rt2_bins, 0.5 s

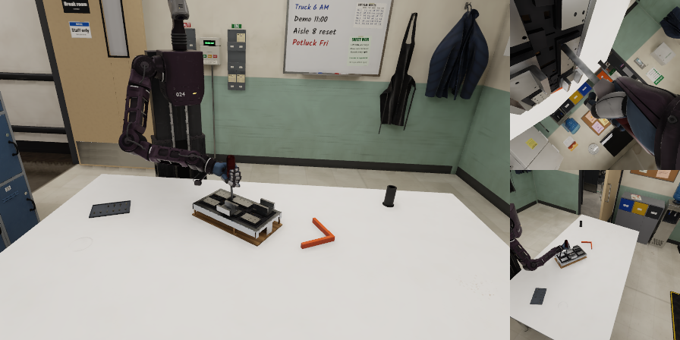R 532 57 164, 99 14 -11, -16 96 -22, 0, tips 31 54 86, 16 28 63, 4 27 63, -7 23 60, -18 22 60. Base. Camera 1461 -366 671, -81 43 -41, 46 89 2

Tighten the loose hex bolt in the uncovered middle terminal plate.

0 128 128 128 128 128 128 255 127 128 128 128 128 128 128 128 128 128 128 128 128 128 128 128 128 128
